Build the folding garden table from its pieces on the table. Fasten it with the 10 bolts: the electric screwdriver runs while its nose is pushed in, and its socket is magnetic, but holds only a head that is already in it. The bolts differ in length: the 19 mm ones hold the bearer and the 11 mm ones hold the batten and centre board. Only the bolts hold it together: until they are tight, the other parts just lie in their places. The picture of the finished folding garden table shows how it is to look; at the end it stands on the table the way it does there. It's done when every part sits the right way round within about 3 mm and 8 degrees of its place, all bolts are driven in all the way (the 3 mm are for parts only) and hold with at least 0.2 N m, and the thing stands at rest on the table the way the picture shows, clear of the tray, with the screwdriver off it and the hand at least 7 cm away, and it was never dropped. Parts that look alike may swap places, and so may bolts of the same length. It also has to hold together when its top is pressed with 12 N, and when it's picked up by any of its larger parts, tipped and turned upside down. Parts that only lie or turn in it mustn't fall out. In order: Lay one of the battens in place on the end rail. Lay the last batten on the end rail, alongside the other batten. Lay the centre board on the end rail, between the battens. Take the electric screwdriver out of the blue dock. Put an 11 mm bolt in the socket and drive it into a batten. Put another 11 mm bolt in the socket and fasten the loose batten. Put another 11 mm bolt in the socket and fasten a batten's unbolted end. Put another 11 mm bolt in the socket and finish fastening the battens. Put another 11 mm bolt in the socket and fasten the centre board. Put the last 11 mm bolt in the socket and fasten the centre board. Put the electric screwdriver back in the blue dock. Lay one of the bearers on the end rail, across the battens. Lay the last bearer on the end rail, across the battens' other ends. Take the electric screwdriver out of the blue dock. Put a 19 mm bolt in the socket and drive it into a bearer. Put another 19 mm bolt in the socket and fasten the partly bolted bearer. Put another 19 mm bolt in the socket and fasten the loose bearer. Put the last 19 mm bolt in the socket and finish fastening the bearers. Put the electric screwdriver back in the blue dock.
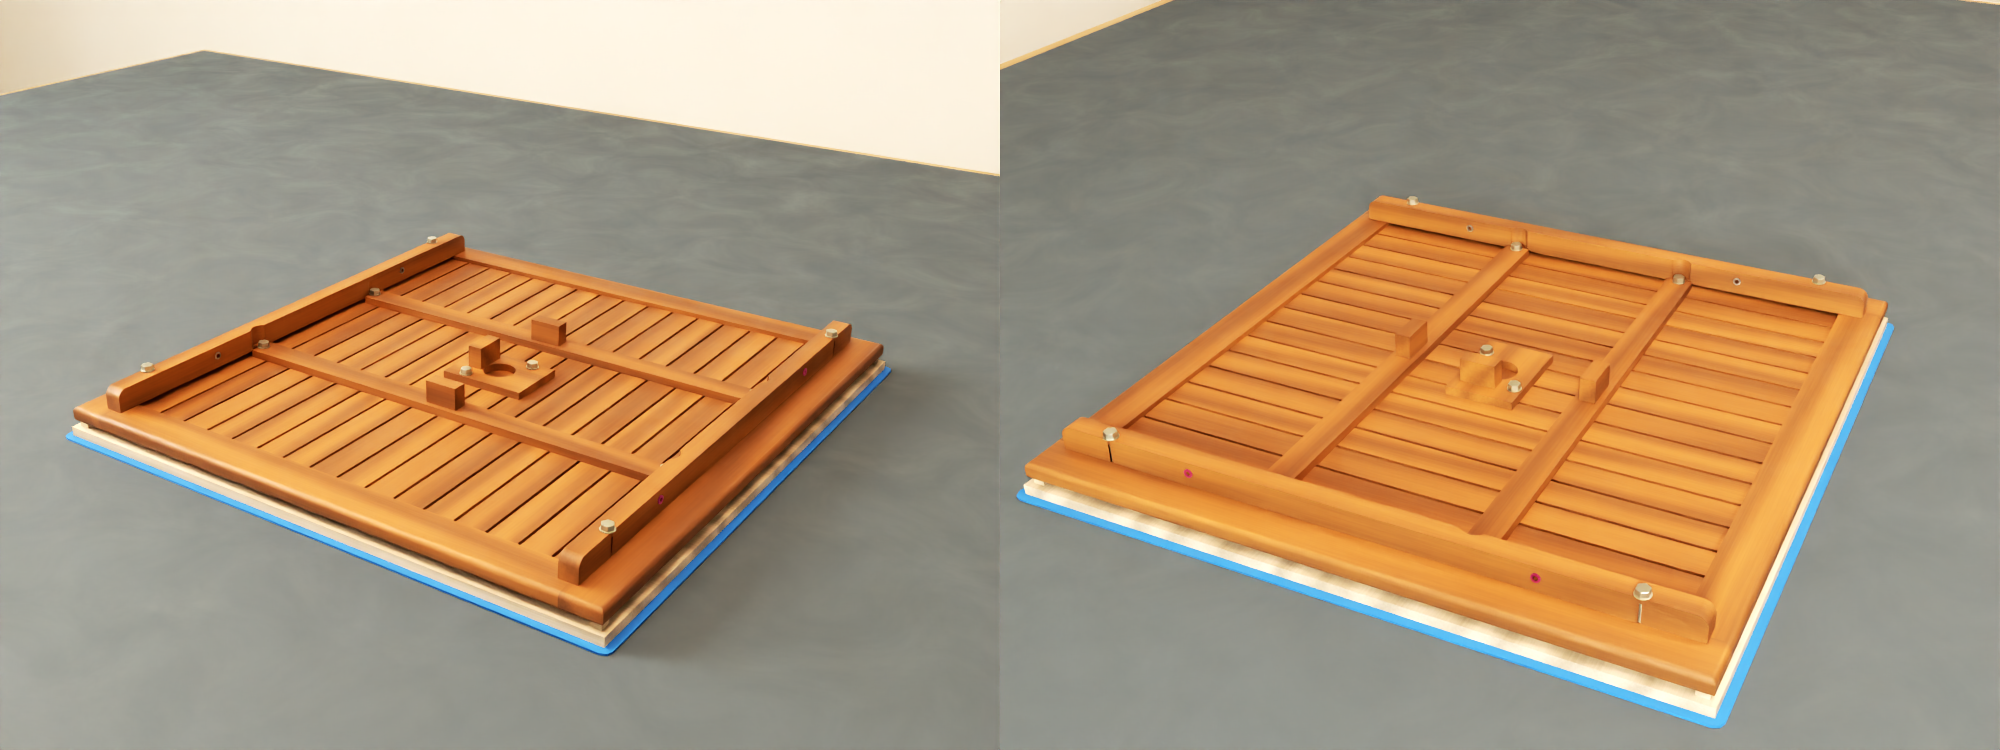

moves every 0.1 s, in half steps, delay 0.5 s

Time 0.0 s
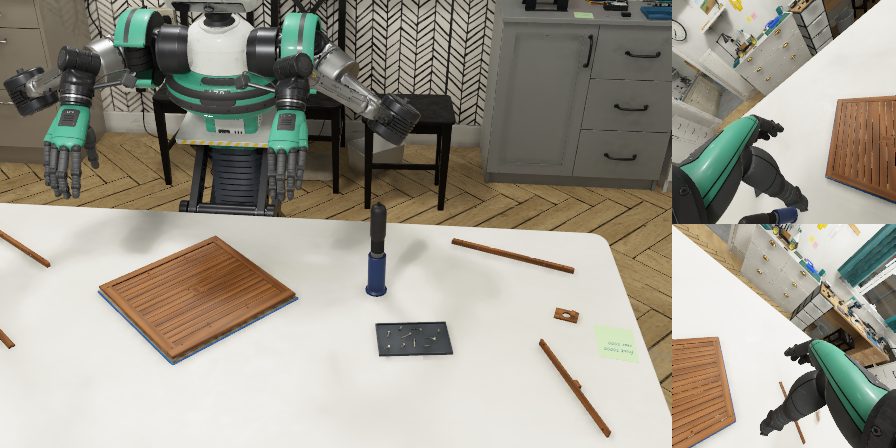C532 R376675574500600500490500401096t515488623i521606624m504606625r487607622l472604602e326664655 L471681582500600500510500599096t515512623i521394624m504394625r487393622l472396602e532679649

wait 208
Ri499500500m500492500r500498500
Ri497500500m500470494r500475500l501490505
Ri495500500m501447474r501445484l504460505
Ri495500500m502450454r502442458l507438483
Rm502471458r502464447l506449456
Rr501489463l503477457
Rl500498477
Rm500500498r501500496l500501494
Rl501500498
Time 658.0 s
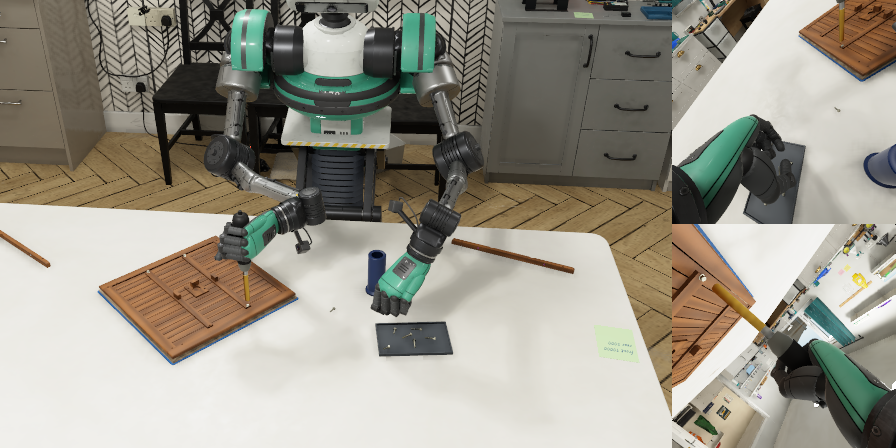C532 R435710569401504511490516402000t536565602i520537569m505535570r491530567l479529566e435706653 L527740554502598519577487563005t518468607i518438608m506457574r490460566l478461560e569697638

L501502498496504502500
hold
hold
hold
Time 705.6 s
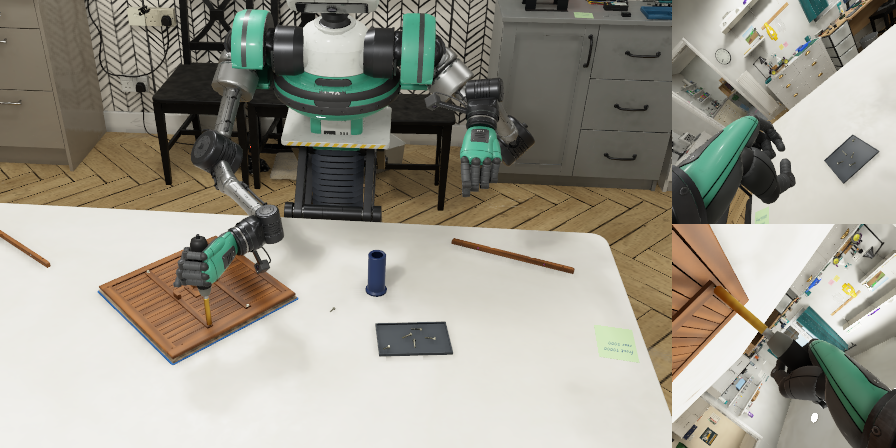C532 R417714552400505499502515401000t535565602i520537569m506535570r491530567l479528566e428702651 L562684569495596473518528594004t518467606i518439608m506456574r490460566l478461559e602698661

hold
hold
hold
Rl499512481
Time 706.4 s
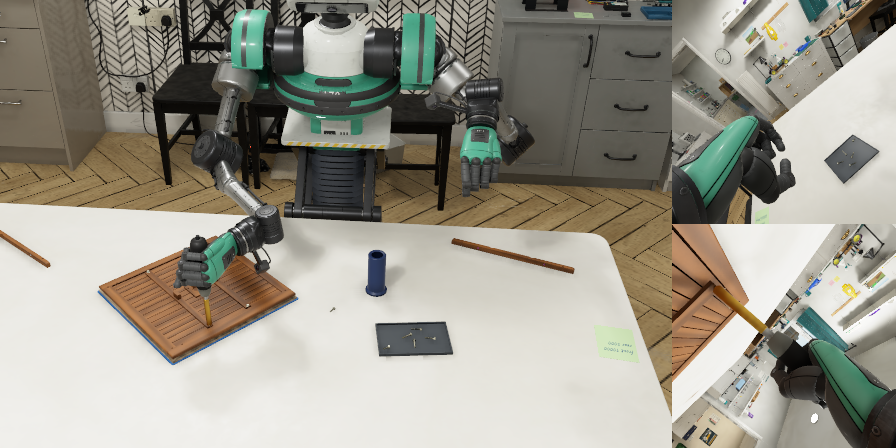C532 R417715551400505499502515401000t536565602i520537569m506535570r491530567l478528566e428702651 L562684569495596473518528594004t518467606i518439608m506456574r490460566l478461559e602698661

hold
hold
R502510501
hold
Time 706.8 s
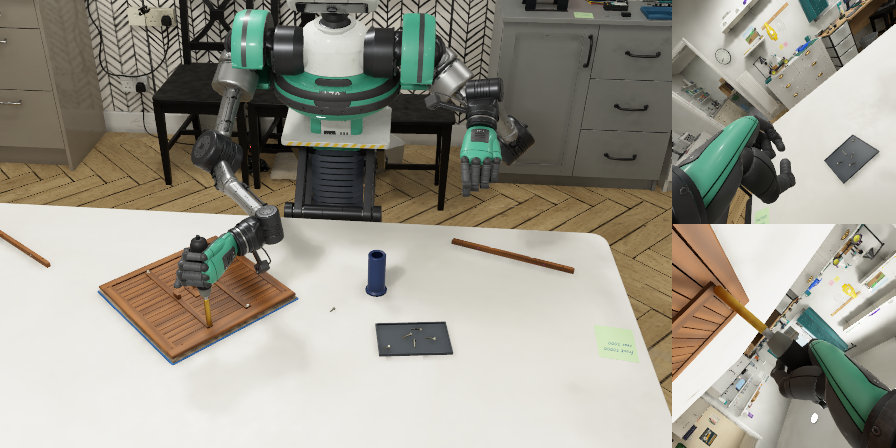C532 R417715551400505499502515401000t536565602i520537569m506535570r491530567l479528566e428702651 L562684569495596473518528594004t518467606i518439608m506456574r490460566l478461559e602698661

Rm499508487
hold
hold
hold
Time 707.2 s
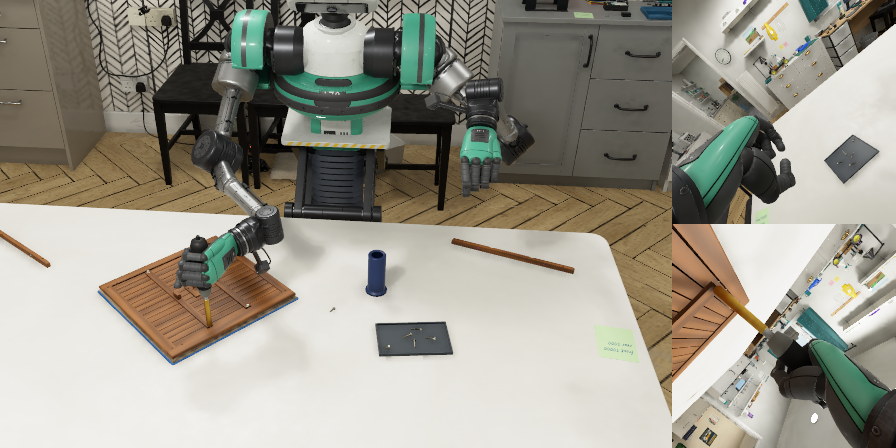C532 R417715551400505499502515401000t536565602i520537569m506535570r491530567l479528566e428702651 L562684569495596473518528594004t518467606i518439608m506456574r490460566l478461559e602698661

hold
hold
Rm500508487
hold
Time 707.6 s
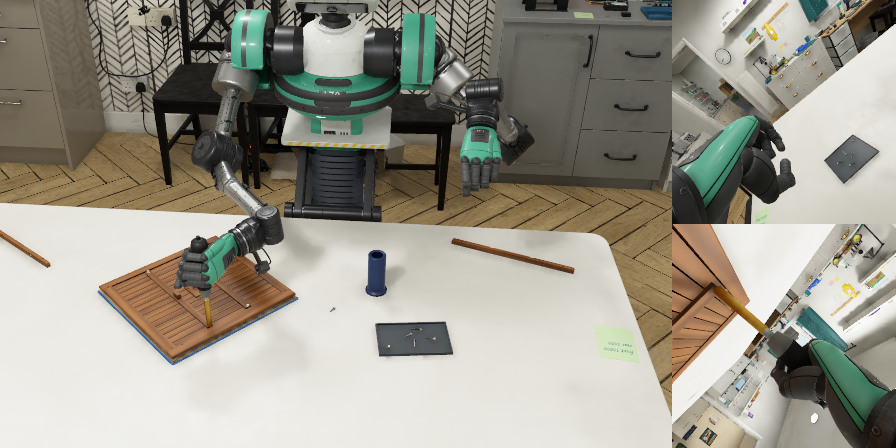C532 R417715551400505499502515401000t536565602i520537569m505535570r491530567l479528566e428702651 L562684569495596473518528594004t518467606i518439608m506456574r490460566l478461559e602698661

R499510502t498506496
hold
Rm501508486
hold
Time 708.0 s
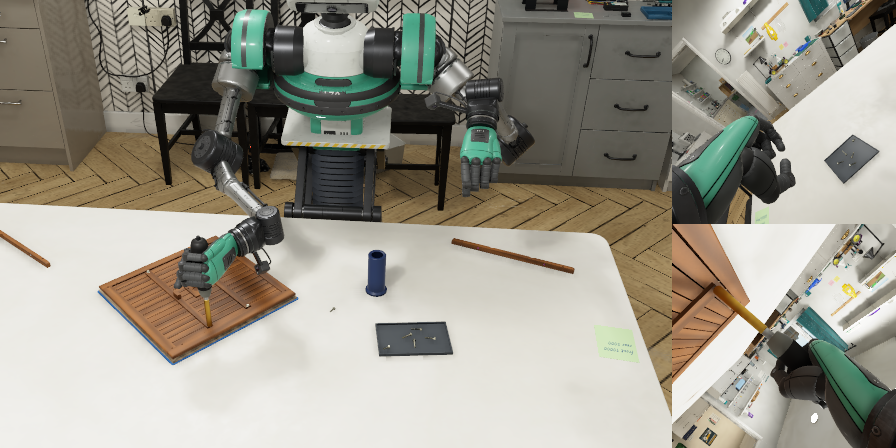C532 R417715551400505499502515401000t536565602i520537569m505535570r491530567l479528566e428702651 L562684569495596473518528594004t518467606i518439608m506456574r490460566l478461559e602698661

hold
R502508501
hold
Rt498505497l499513481
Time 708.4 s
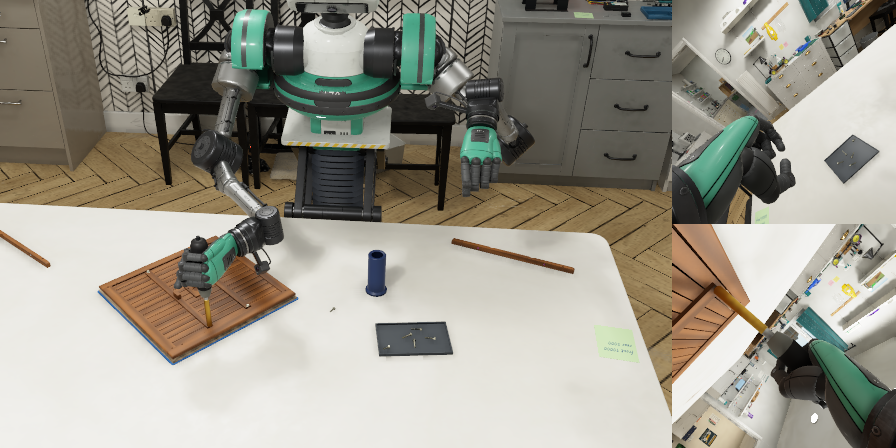C532 R417715552400505499502515401000t536565602i520537569m505535570r491530567l479528566e428702651 L562684569495596473518528594004t518467606i518439608m506456574r490460566l478461559e602698661

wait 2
Rm500508486
hold
R500504500
R500500500
R502492501
R502486501
R503478499
R503472499
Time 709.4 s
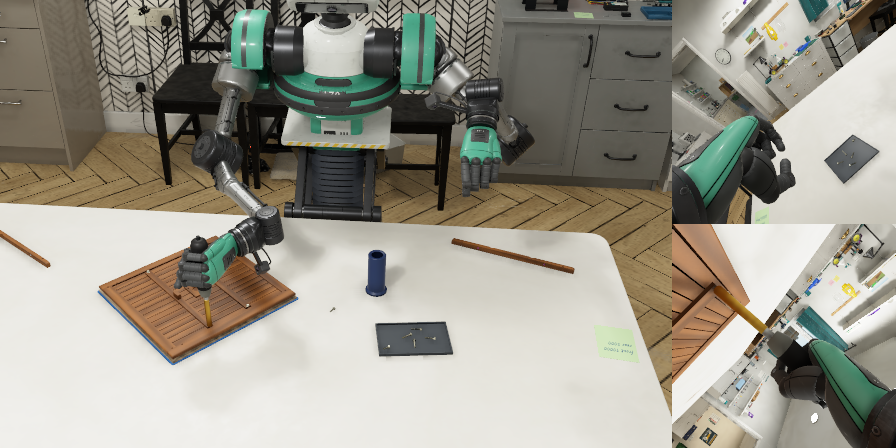C532 R417715552400505499502515401000t536565602i520537569m506535570r491530567l479528566e428702651 L562684569495596473518528594004t518467606i518439608m506456574r490460566l478461559e602698661

R502476501
R500486500
hold
R500498500r498510483
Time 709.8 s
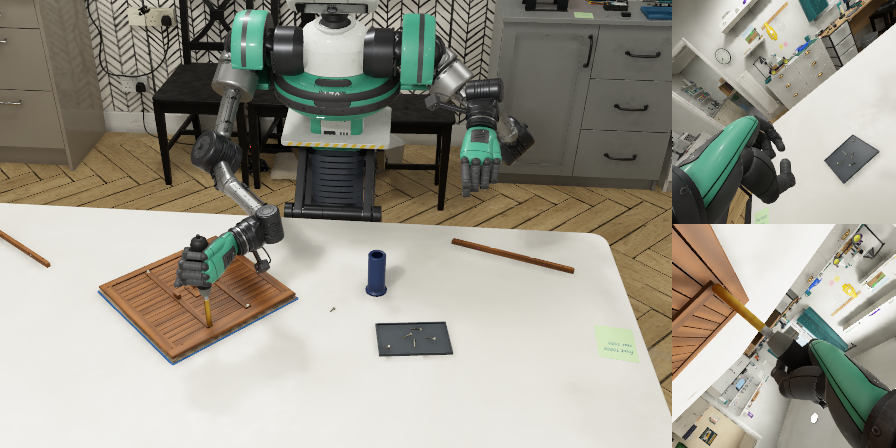C532 R417714552400505499501515401000t536565602i520537569m506535570r491530567l479528566e428702651 L562684569495596473518528594004t518467606i518439608m506456574r490460566l478461559e602698661

Rm499508487
hold
Rl499512482
hold
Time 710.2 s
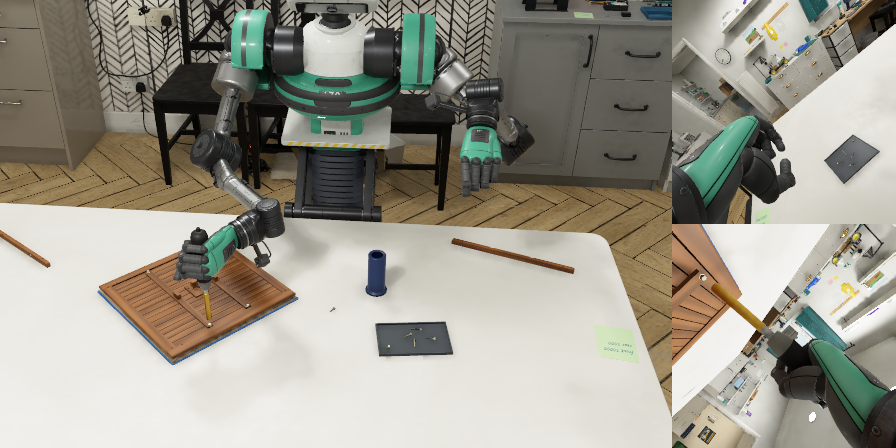C532 R417710551400504499501515401000t536565602i520537569m506535570r491530567l479528566e428701650 L562684569495596473518528594004t518467606i518439608m506456574r490460566l478461559e602698661

hold
Rr499510484
hold
Rm500508486
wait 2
Rl498512482
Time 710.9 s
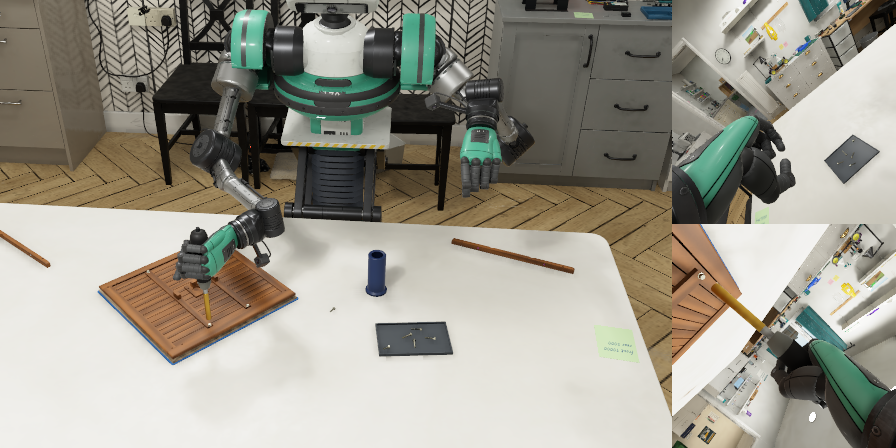C532 R417710551400504499501515401000t535565602i520537569m506535570r491530567l479528566e428701650 L562684569495596473518528594004t518467606i518439608m506456574r490460566l478461559e602698661

hold
hold
hold
hold
Rr500510484
hold
Ri499507487
Rm501508487
Rl499513482
hold
hold
Rl499512481
Rr499510483
Rt499505497i500506486m500508486
hold
hold
hold
hold
Rm499508487
hold
hold
Rr498510484
hold
hold
hold
hold
Rm500508486l498512481
hold
Ri500506486r499510484
hold
hold
Rt498505498
hold
Rt498505497
Rr500510484
Rm501508487
Rl499513481
Ri501506486
Rl500513481
Rl499512481
hold
Rm500508486
Rr499510483
Ri500506487
Rm499508487
hold
Rr498510484
Rl498512481
hold
hold
hold
Ri500506486
hold
hold
Rr499510483
hold
hold
Rm500508486
hold
Rl499513481
Ri499506486
Rr500510484
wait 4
Ri500506486
Rr499510484
Rm501508487 L498502499501502498500
R500494500 L493506496504508498500
R500488500 L484516492507514497500
R500480500 L471530486510524495500
R496470502501502498500 L461540482514530493500
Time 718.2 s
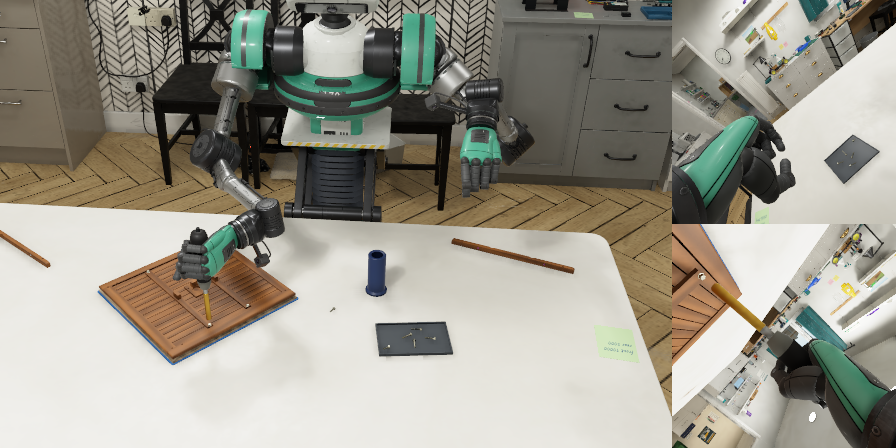C532 R417710551400504499501515401000t536565602i520537569m505535570r491530567l479528566e428701650 L562684569495596473518528594004t518467606i518439608m506456574r490460566l478461559e602698661

R492456502505502496500m500508487 L455542481516534494500
R480438501510506492500 L452542483516534494500
R466418502518510488500 L448542485513536494500
R453408506524512482500t498505496e485450476 L445542489512538493500
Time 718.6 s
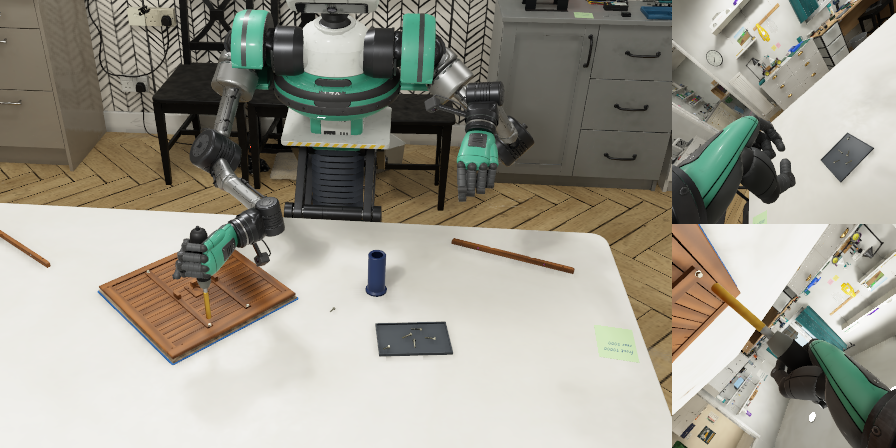C532 R417709551400504499501515401000t536565602i520537569m506535570r491530567l479528566e428701650 L560686568495597477524524594004t518467606i518439608m506456574r490460566l478461559e602698659

R447406511526510479500 L444542490510538495500
R446412520525506476500m499508487r498510484 L441542492508538495500
R448424528523500472500 L437542495507538497500
R454438537520492470500 L437542498507538497500
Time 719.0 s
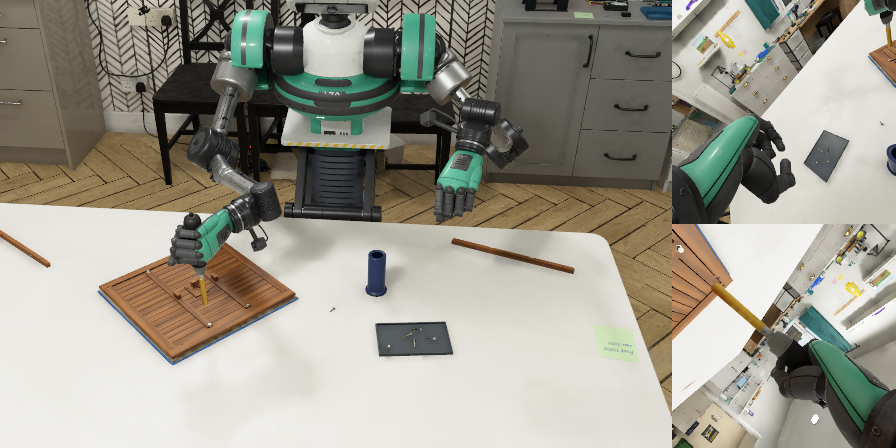C532 R414699551400507502499520402000t536565602i520537569m506535570r491530567l479528566e427699649 L551695564496599489547512588004t518467606i518439608m506456574r490460566l478461559e597697653

R463450545512486470500t498504498 L438544500507538497500
R472464551507480471500 L438544503504538498500
R477474554499476473500 L439546506503538499500
R480482556491474477500r499510484 L441546507501538498500
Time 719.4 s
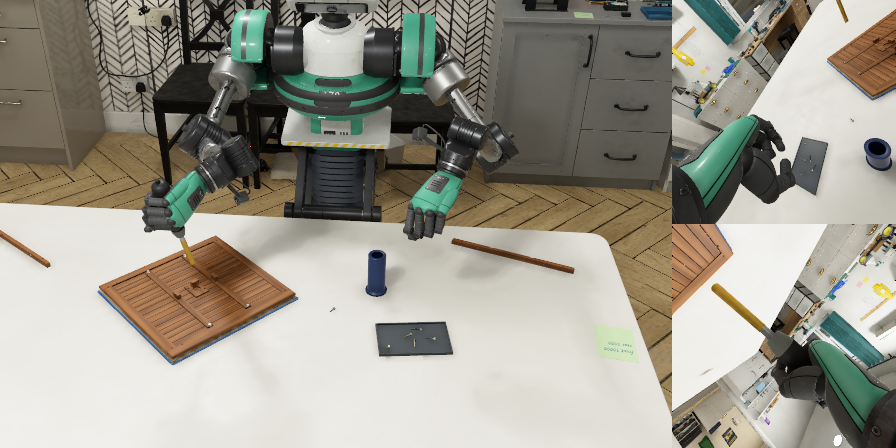C532 R405684554402518510497535406000t535566601i520537569m506535570r491530567l479528566e423689644 L541703562497600496566504575004t518467606i518439608m506456574r490460566l478461559e590696647

R485488560486474481500 L440548509501538498500
R487494561482474488500l498512482 L437548512500538500500
R489498557478476498500 L436550514500540500500
R491504554475482505500t498504498m500508487 L438552515500540500500
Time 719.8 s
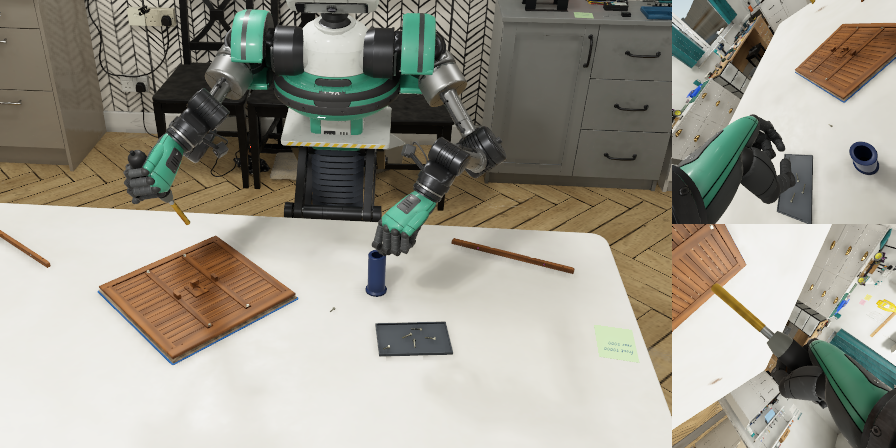C532 R397674563407538501517543411000t535566601i520537569m505535570r491530567l479528566e415688647 L527713562500600502586499551004t518467606i518439608m506456574r490460566l478461559e582696642

R491510547472486513500 L441552514499538502500
R493520541474490519500 L444552514497538501500
R495534533475494524500r500510484 L447550516496536502500
R497542527477498528500 L454550513497532501500
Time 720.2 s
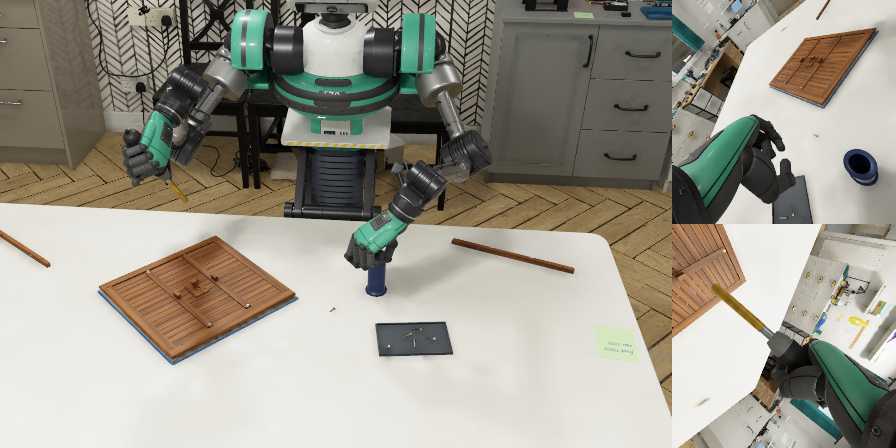C532 R394672574414546479538531413000t535566601i520537569m505535570r491530567l479528566e406696657 L514723564501600503596498527004t518467606i518439608m506456574r490460566l478461559e573697639

R498546522479500529500m501508487 L465552510497522501500
R499540516481500526500 L477546506499514502500
R501530513488500518500 L491536506
R502518508492500512500r499510484 L499520502
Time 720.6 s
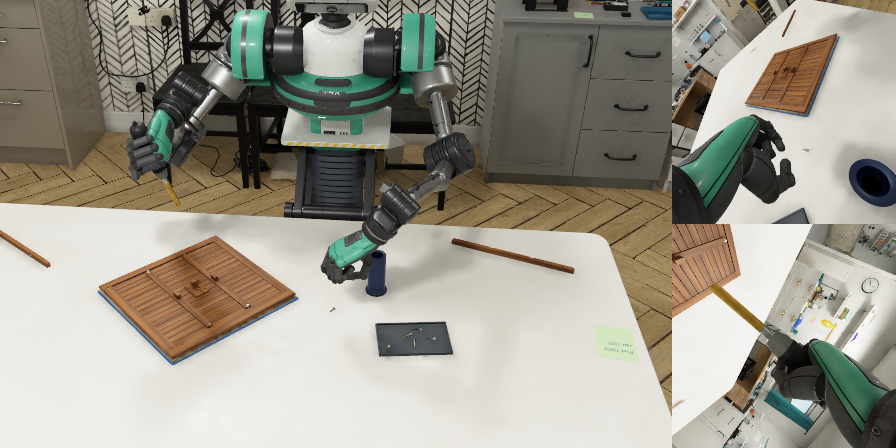C532 R392675582412531463544519412000t535565602i520537569m505535570r491530567l478528566e399706674 L502734567502600502600498499004t518467606i518439608m506456574r490460566l478461559e564697636

Rl499512481 L502508501
L500502500
Ri501506486
Rm500508487
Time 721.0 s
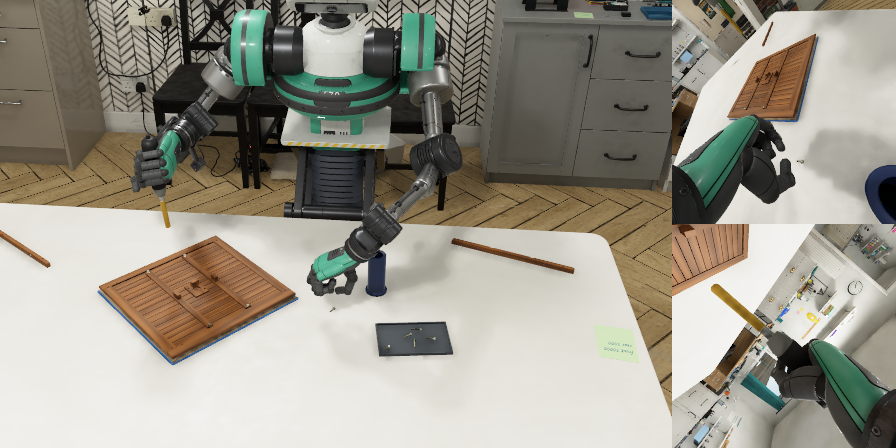C532 R392683586409508460541514410000t535565602i520537569m506535570r491530567l479528566e396712692 L496744569501600501599499485004t518467606i518439608m506456574r490460566l478461559e556697635

hold
hold
Rt499505498
hold
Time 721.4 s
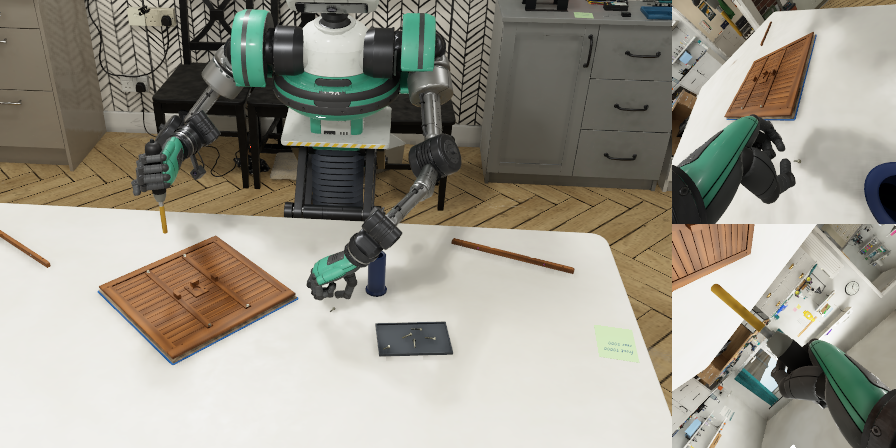C532 R392684586409504460541514410000t535565602i520537569m506535570r491530567l479528566e396713696 L496746569501600501599499485004t518467606i518439608m506456574r490460566l478461559e555697636

Rl499513482
Ri500506487
Rt498505496
Rm499508487
hold
Rt498505497
hold
hold
Rl498512482
Rm500508487
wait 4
Ri499506486
Rr498510484
hold
hold
Rm501508487r499510484
hold
Ri500506486
Rl499513482
hold
L502502501
L502508504
Rm500508487 L502516504
Rr500510484 L501524503
L501528503
L501528503
L500522500498500499500
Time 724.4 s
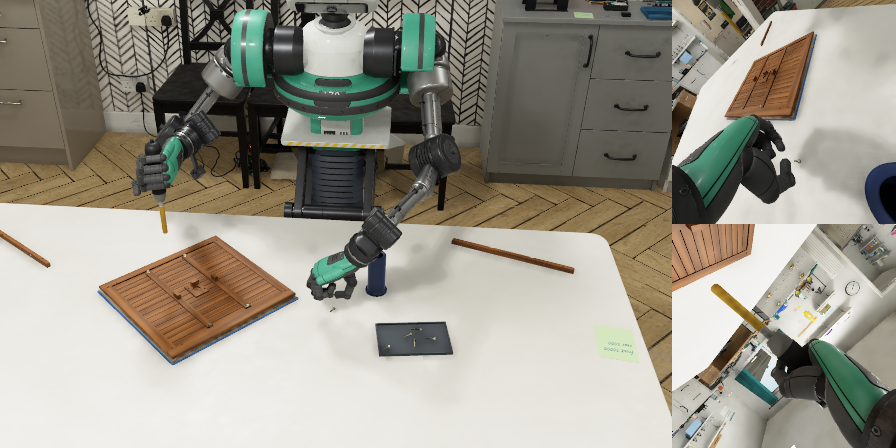C532 R392684586409504460540514410000t535565602i520537569m506535570r491530567l479528566e396713696 L496746569501600500599500485004t518467606i518439608m506456574r490460566l478461559e555697636

L500518500
Rr499510484 L500512500
Ri501506487l499512482 L502510501
L500506500
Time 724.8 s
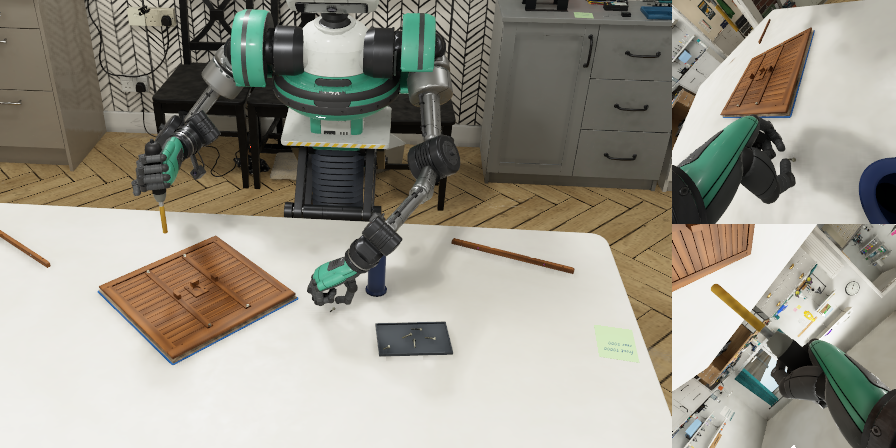C532 R392684586409504460540514410000t536565602i520537569m506535570r491530567l479528566e396713696 L496750569501600501599499485004t518467606i518439608m506456574r490460566l478461559e555698636

L500506500
hold
L502504501
Rm499508487 Li499499501
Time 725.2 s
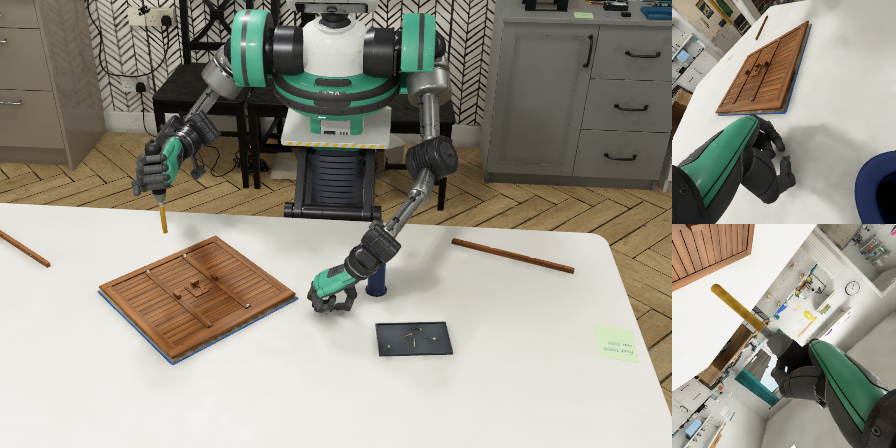C532 R392684586409504460540514410000t536565602i520537569m506535570r491530567l479528566e396713696 L496755569501600500599499485004t518467606i518439608m506456574r490460566l478461559e554699637

Ri500506487
hold
hold
Rl498512482 Lt500501500i499498501
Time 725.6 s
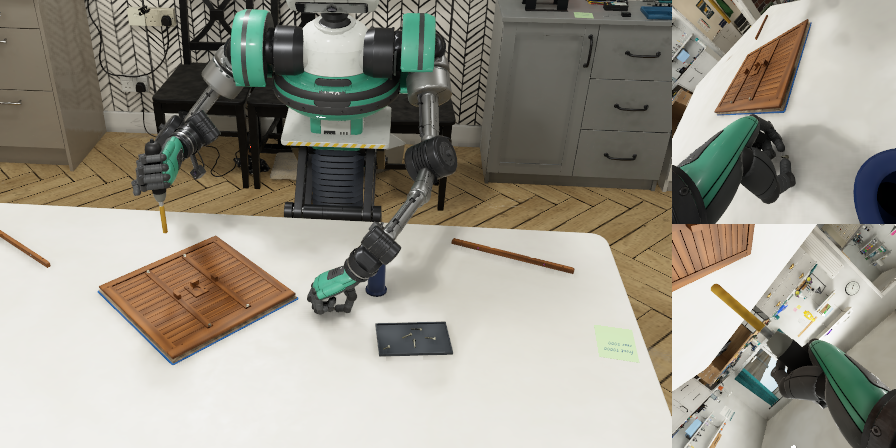C532 R392684586409504460540514410000t536565602i520537569m506535570r491530567l479528566e396713696 L496756569501600500599499485004t518467606i519440607m506456574r490460566l478461559e553699637

Rm500508487
Li499498502
hold
Rt498505498l499513482 Lt500495500i500504501
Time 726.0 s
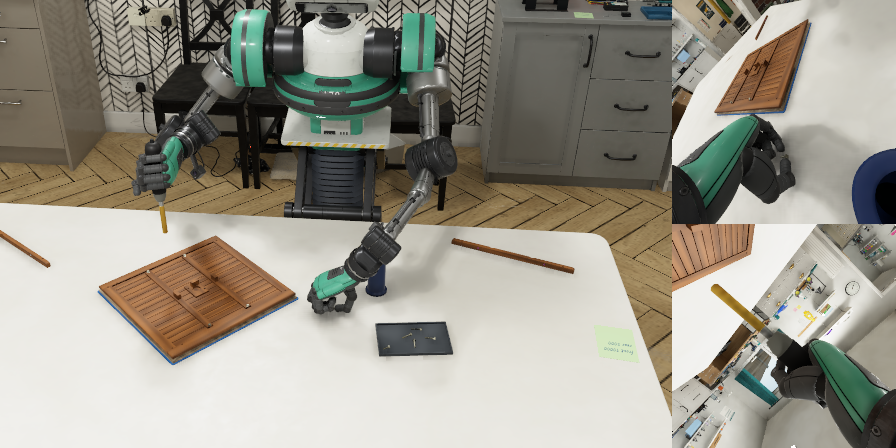C532 R392684587409504460540514410000t536565602i520537569m505535570r491530567l479528566e396713696 L496756569501600500599499485003t518467606i518440607m506456574r490460566l478461559e553699637

L501502498
L501502498i501505500
Rt498505497 Li501505500
Li501505500
Lt500499500i500504500
Rm501508487 Lt500498500i500503500
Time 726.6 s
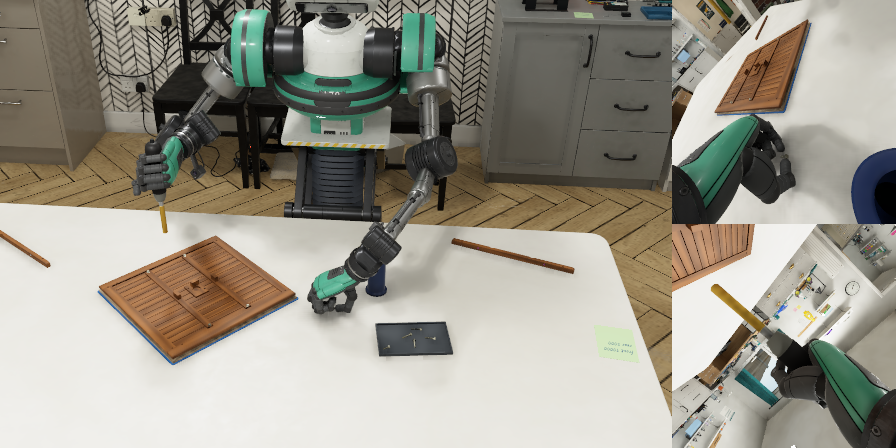C532 R392684587409504460540514410000t536565602i520537569m505535570r491530567l479528566e396713696 L496756569501600500599499485004t518467606i518439607m506456574r490460566l478461559e553699637

Lt500496500
Rt498505496l498512482 Lt500499499i500501500
Lt501498498i501503498m500500497r500500498l501500498
L502502501t501498498i501504498r500500497
